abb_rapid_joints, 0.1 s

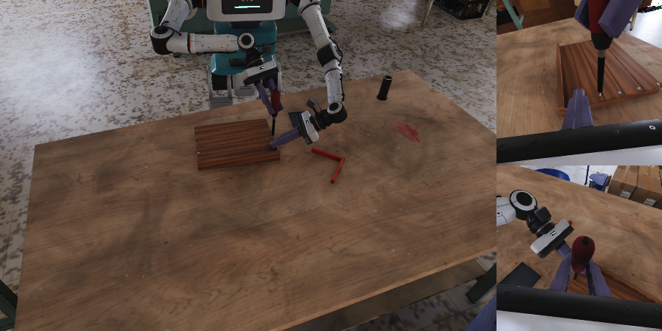R joints 80 19 -88 104 -139 67 -116, 553 69 939, 62 36 -70, 50 -87 0, 29. L joints 54 18 -44 38 104 -77 87, 591 66 805, 0 -85 -52, -100 0 0, 0. Torso joints 345. Base. Camera 1592 -123 1693, -71 6 -70, 9 100 0
T_ROB_R: MoveAbsJ [80.0,18.6,-88.1,103.6,-139.3,66.5,-116.5], vmax, fine, tool0;
T_ROB_R: g_MoveTo 29.0;
T_ROB_L: MoveAbsJ [53.5,17.8,-43.8,38.3,103.9,-77.1,86.8], vmax, fine, tool0;
T_ROB_L: g_MoveTo 0.0;
Set_torso [344.5];
Set_base [0.0,0.0,0.0];

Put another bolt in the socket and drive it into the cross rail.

T_ROB_R: MoveAbsJ [80.1,18.6,-88.0,103.7,-139.4,66.6,-116.4], vmax, fine, tool0;
T_ROB_R: g_MoveTo 1.0;
T_ROB_L: MoveAbsJ [53.5,17.8,-43.8,38.2,103.8,-77.1,86.8], vmax, fine, tool0;
T_ROB_L: g_MoveTo 3.1;
